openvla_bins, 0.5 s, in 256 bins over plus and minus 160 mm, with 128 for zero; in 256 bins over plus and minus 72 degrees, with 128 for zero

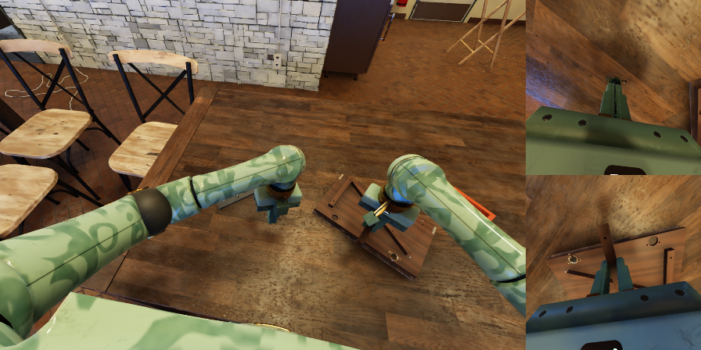R 288 132 581, 0 61 79, -76 -52 40, 13. L 26 123 615, -11 71 70, 97 -8 24, 1. Base. Camera 1396, 0 -61 -79

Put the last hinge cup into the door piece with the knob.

128 128 128 128 128 128 0 144 103 139 115 170 174 0 128 128 128
